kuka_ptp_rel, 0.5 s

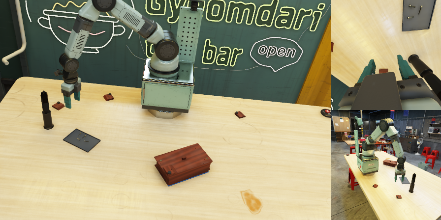R joints 80 47 11 110 -19 25 -124, 154 -458 860, 0 1 -100, 94 -34 0, 64. Camera 1511 -35 1917, -79 2 -61, -4 99 9

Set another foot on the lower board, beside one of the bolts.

PTP_REL {A1 8.10, A2 7.92, A3 0.62, A4 -15.35, A5 1.88, A6 7.66, A7 -3.76}
